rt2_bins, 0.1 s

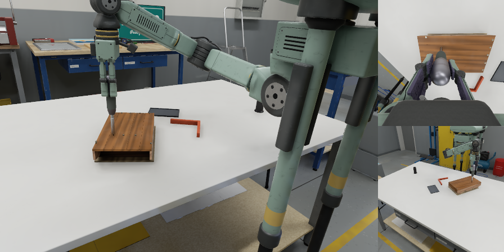R 615 348 226, 0 1 -100, 87 -49 -1, 33. Base. Camera -174 598 460, 75 -53 -40, -56 -83 5

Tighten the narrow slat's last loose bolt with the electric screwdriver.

0 128 128 127 128 128 128 223 128 128 128
